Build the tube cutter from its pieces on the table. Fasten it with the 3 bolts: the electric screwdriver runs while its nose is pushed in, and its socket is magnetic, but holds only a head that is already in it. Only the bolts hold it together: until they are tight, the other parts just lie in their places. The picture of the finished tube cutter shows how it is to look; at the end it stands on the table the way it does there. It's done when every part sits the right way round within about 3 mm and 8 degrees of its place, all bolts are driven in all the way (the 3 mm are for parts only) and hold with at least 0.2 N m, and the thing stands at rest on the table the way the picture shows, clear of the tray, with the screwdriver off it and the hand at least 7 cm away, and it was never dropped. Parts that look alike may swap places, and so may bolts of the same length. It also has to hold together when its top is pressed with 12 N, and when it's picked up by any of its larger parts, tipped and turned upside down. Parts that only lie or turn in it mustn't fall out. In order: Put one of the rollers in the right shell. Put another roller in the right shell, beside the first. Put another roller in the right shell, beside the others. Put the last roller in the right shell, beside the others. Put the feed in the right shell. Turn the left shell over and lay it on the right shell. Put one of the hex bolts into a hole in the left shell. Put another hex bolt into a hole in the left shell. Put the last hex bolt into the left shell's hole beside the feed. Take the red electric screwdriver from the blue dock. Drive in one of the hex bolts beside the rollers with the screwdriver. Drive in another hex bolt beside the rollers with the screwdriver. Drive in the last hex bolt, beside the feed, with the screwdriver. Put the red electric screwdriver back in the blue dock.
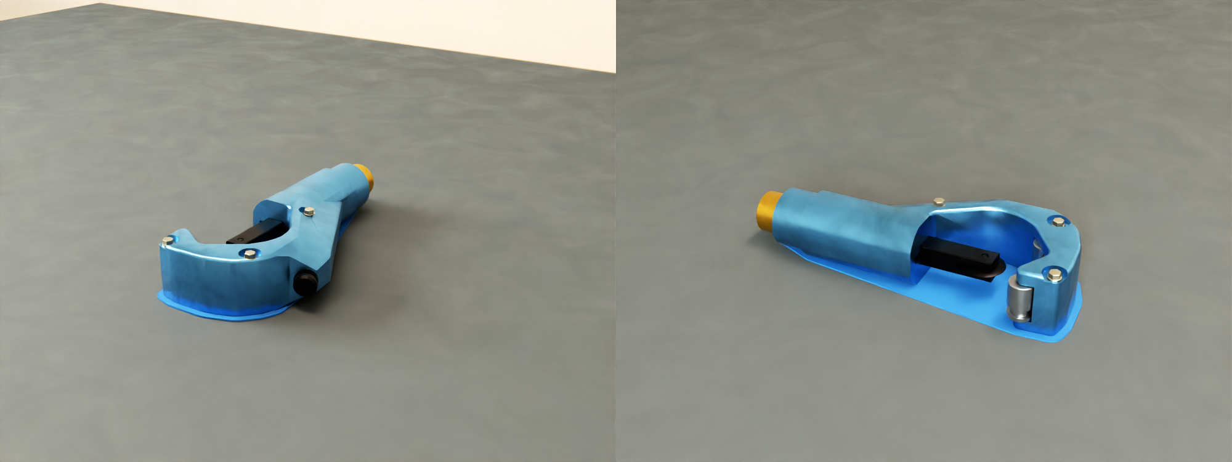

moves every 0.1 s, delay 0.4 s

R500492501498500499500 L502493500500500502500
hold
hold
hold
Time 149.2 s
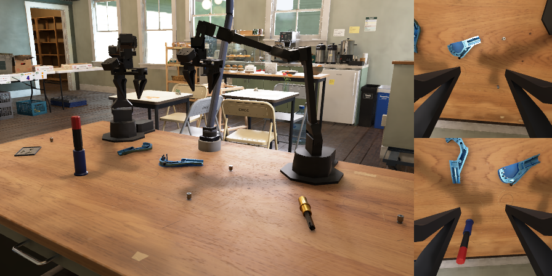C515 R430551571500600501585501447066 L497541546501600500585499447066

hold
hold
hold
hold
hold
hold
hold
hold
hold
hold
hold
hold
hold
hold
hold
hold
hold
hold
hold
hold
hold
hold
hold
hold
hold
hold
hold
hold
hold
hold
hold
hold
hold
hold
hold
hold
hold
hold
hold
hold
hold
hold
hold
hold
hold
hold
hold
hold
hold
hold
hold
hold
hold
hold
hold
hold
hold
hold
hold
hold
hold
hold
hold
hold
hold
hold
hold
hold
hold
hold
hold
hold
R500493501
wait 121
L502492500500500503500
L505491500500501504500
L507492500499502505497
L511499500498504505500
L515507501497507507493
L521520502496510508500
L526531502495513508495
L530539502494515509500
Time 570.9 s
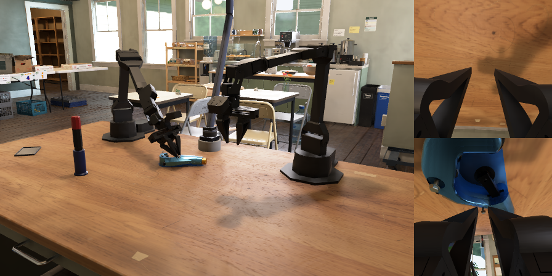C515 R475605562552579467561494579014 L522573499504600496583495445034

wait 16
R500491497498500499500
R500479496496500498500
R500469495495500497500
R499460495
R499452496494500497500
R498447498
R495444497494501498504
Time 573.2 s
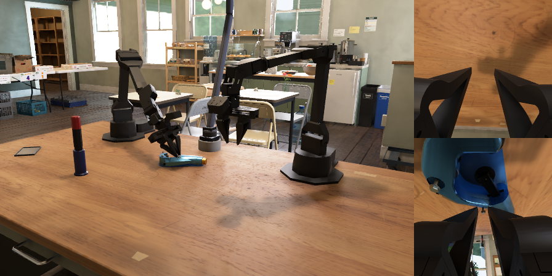C515 R475605562552579467561494579014 L522573499504600496583495445034

R490442496495502498500
R480444495496506499500
R466449493498510500500
R453452492499515501506
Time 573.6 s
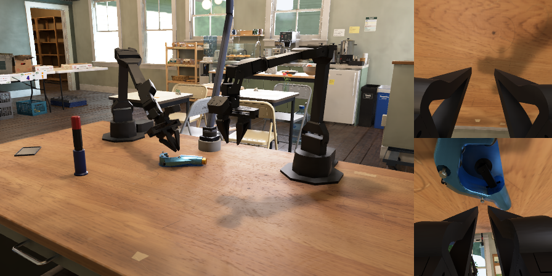C515 R474598563552579466561494579015 L522573499504600496583495445034

R442454491500519502500
R435454490500522503506
R432451488499523503500
R430451488499523503505
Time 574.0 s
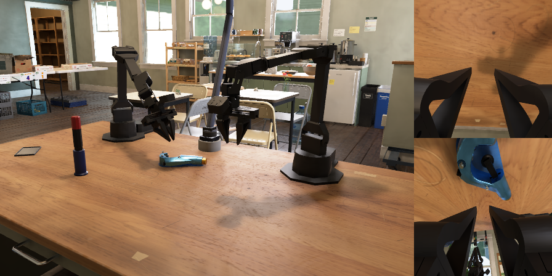C515 R467588562548580464566494575022 L522573499504600496583495445034

R429451488499523503500
R428451488499524503506
R427450489499524503500
R427454489500524503505
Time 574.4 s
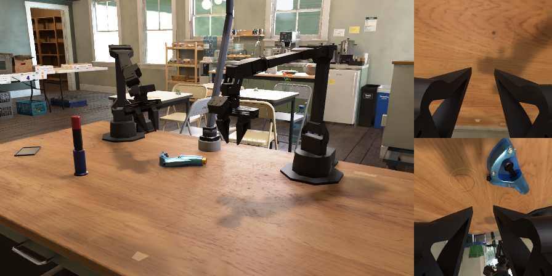C515 R448579559536583458582494557034 L522573499504600496583495445034

R427460489502524504500
R428463489502524504506
R429461491502524504500
R433463492502522504503
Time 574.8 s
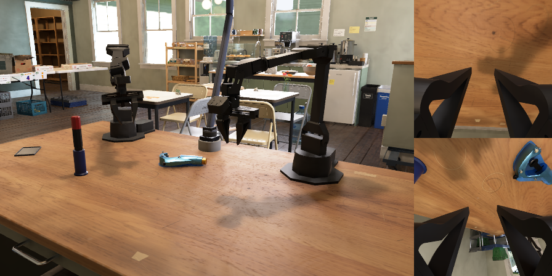C515 R427571556521587455594495534045 L522573499504600496583495445034

R440467493502520503500
R452474495501516503500
R467481496500511502500
R481486497
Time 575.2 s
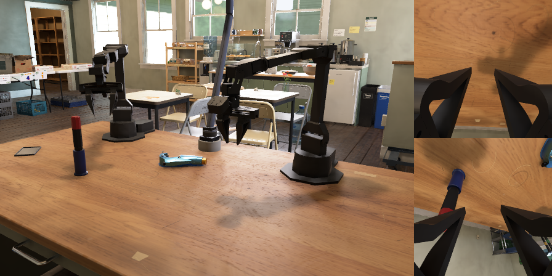C515 R405562553505590456600498508055 L522573499504600496583495445034

hold
hold
hold
hold
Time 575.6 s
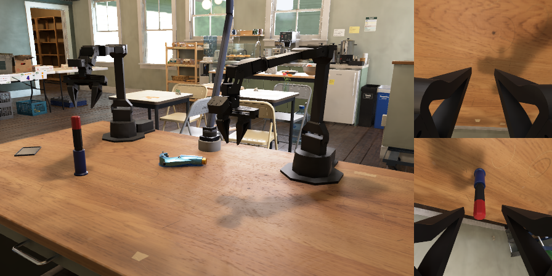C515 R391556552496591459600501492055 L522573499504600496583495445034

hold
hold
hold
hold
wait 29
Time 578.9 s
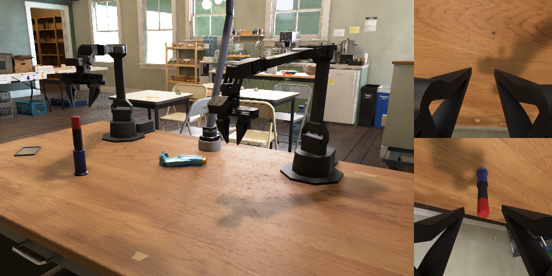C515 R390555552495591459600501491055 L522573499504600496583495445034

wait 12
R499494497
R499494496
R500497493500501500500
R500500490501501500503
R499506486503502500500
R499512483504502500496
R498521482504502500500
R498529483503501500494
R497532483
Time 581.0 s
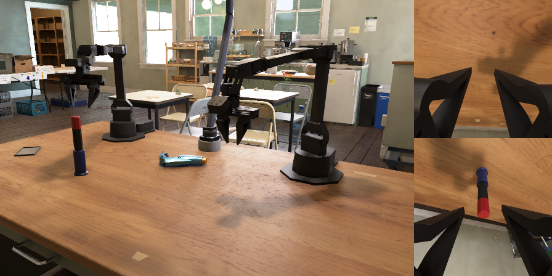C515 R390556551495591460600501490056 L522573499504600496583495445034

R497531483
R497530485
R497528487
R497524489
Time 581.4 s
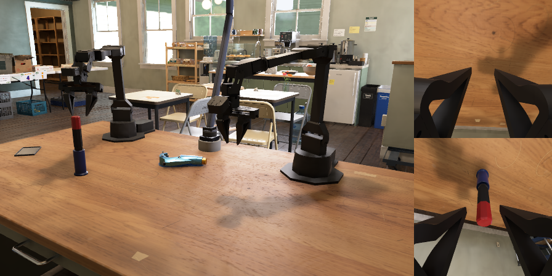C515 R389564547494594466599502489049 L522573499504600496583495445034

R498520491
R498515493
R498510495
R498506496
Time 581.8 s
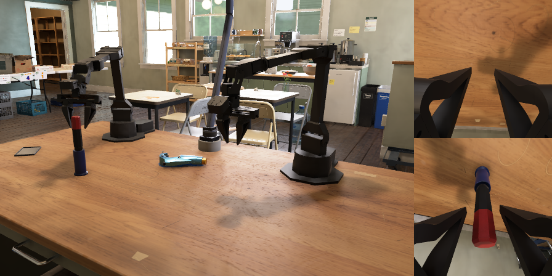C515 R389573542495594466599502489049 L522573499504600496583495445034

hold
R498501498
hold
R498499499499501500460
